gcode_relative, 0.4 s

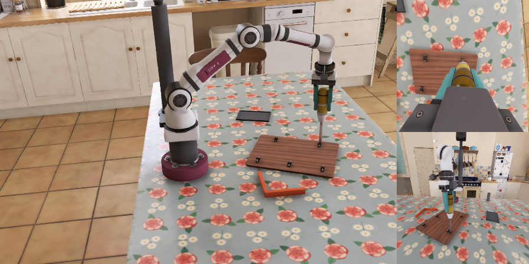R 522 85 167, 4 6 -100, 92 -40 1, 36. Camera 45 -1306 819, 1 89 -46, 100 -4 -7

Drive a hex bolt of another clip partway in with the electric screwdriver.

G91 G1 X-2.0 Y-1.0 Z-0.8 A0.0 B0.0 C0.0 S26.3
